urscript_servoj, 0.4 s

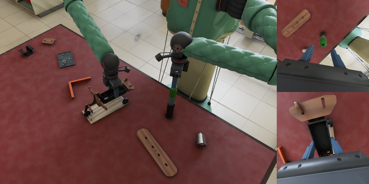R joints 99 33 -120 112 -93 64 -89, 683 -83 94, 0 0 -100, 23 97 0, 50. L joints 91 57 -90 134 -89 90 12, 555 203 272, 0 0 -100, -90 -43 0, 57. Torso joints 685. Camera 1254 583 1057, -51 -44 -74, -65 76 0
servoj([1.7249, 0.5833, -2.0933, 1.9520, -1.6241, 1.1146, -1.5608]) # right
rq_move(139) # right
servoj([1.5868, 1.0033, -1.5629, 2.3405, -1.5615, 1.5759, 0.2069]) # left
rq_move(123) # left
set_torso([0.685])

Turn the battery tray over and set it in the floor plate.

servoj([1.7238, 0.5820, -2.0934, 1.9500, -1.6233, 1.1151, -1.5617]) # right
rq_move(114) # right
